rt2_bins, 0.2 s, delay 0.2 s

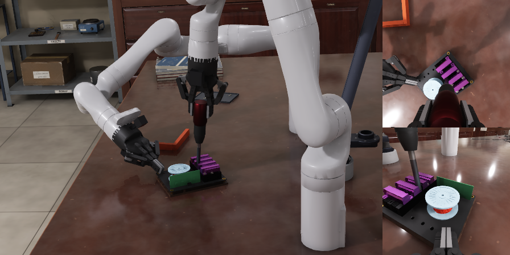R 480 -2 796, -71 53 -47, 59 81 2, 0. L 345 19 967, 10 -7 -99, -97 23 -12, 37. Camera 175 1571 1524, 12 -92 -36, -99 -10 -7

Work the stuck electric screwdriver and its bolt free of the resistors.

0 128 128 128 128 128 128 255 128 128 128 128 129 128 172
